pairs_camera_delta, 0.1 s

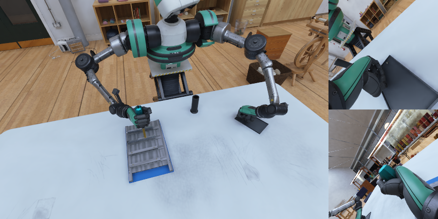R -42 18 674, 99 -11 -5, 2 56 -83, 0, tips 36 64 102, 20 36 71, 5 35 72, -9 30 69, -20 28 68. L 451 60 889, -7 69 72, 41 68 -61, 0, tips 18 -40 106, 20 -53 107, 6 -44 69, -10 -41 62, -21 -40 56. Base. Camera 694, -5 -70 -71

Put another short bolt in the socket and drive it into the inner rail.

R: position x=+0 y=+5 z=+4 rotation rx=+0.5 ry=+0.6 rz=-0.6 thumb thumb_x=-3 thumb_y=+10 thumb_z=-6 index index_x=+0 index_y=+7 index_z=-19 middle middle_x=-1 middle_y=+8 middle_z=-22 ring ring_x=-1 ring_y=+11 ring_z=-23 little little_x=-2 little_y=+10 little_z=-22 | L: position x=+1 y=+2 z=+1 rotation rx=+0.1 ry=+0.0 rz=+0.0 thumb thumb_x=+1 thumb_y=-2 thumb_z=+0 index index_x=+0 index_y=+2 index_z=-1 middle middle_x=+0 middle_y=+0 middle_z=+0 ring ring_x=+0 ring_y=-1 ring_z=+0 little little_x=+0 little_y=-1 little_z=-1
